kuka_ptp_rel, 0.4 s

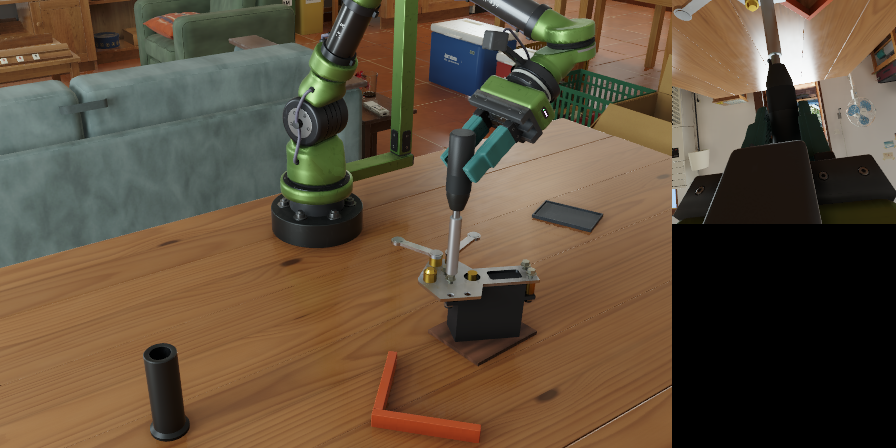R joints -19 21 0 91 -84 111 -98, 409 -31 277, 0 -79 -61, 100 0 0, 33. Camera 1062 -653 647, -74 49 -46, 55 84 0

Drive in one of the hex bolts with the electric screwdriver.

PTP_REL {A1 0.10, A2 0.10, A3 0.08, A4 0.32, A5 0.18, A6 -0.41, A7 0.51}
GRIP(23.2)
